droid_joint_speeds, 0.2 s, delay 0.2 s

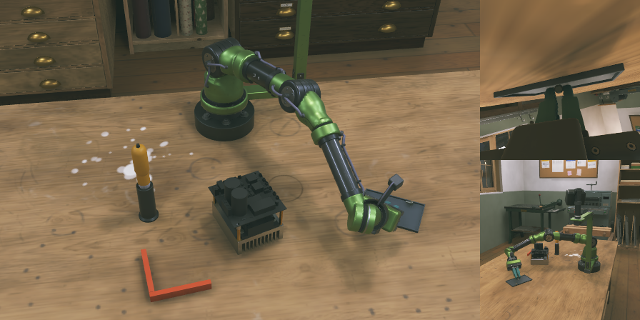R joints -30 75 -18 46 25 118 10, 415 350 23, -59 57 -57, -69 -72 1, 11. Camera 1372 -139 1070, -74 10 -66, 13 99 0

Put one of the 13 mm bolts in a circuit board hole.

[-0.05, -0.17, -0.09, 0.09, -0.07, 0.00, 0.13, 1.00]
